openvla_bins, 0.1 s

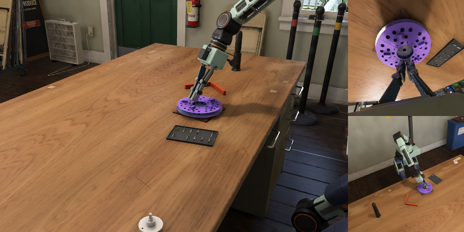R 75 -75 1215, -42 89 16, 41 34 -85, 6. Base. Camera 509, 1 -91 -42

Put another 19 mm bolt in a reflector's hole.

128 129 128 128 128 128 10 128 128 128
